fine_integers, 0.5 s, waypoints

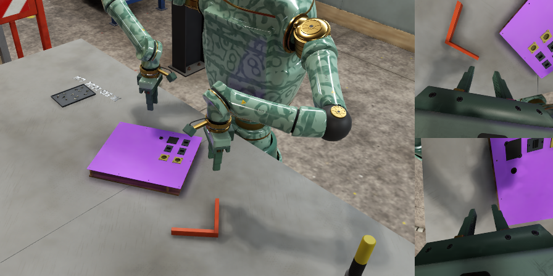R 354 -176 106, -1 1 -100, 85 52 0, 35. L 454 225 159, 2 -1 -100, -52 -86 0, 42. Base. Camera 1137 834 972, -57 -53 -63, -71 71 4
35418,-17581,10582,-15344,-27255,-65,3537,45369,22456,15908,30228,-8402,357,4223,0,0,0

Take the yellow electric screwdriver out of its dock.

35408,-17589,10588,-15353,-27284,-94,3537,44971,33297,19183,30987,-4980,251,4523,5,-5,-2
